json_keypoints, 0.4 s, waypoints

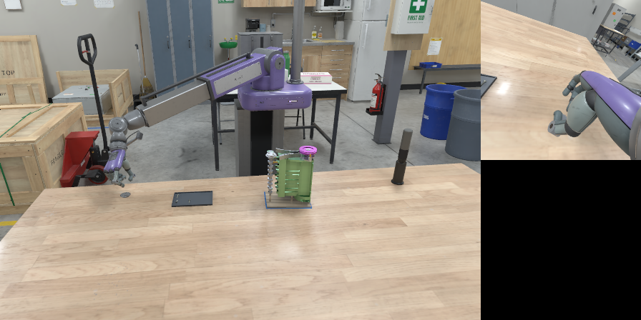R 541 -612 55, 14 31 -94, 93 -36 3, 18, tips 17 22 104, 17 74 105, 6 37 87, -8 31 78, -18 32 70. Base. Camera 1687 -308 659, -90 10 -42, 11 99 -1
{"arm": {"points": [523.5, -648.4, 168.1, 523.0, -604.9, 54.6, 558.4, -618.6, 55.6], "thumb": [16.7, 22.3, 104.3], "index": [16.7, 74.0, 105.4], "middle": [6.5, 36.6, 86.9], "ring": [-8.5, 31.1, 78.5], "little": [-18.0, 31.8, 70.2]}, "base": [0.0, 0.0, 0.000]}

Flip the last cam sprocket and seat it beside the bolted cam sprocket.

{"arm": {"points": [486.3, -691.6, 140.8, 492.0, -643.2, 29.5, 525.4, -661.9, 29.7], "thumb": [16.7, 22.0, 104.3], "index": [16.3, 74.2, 105.4], "middle": [6.4, 36.6, 87.1], "ring": [-8.5, 31.0, 78.0], "little": [-17.7, 32.0, 70.9]}}
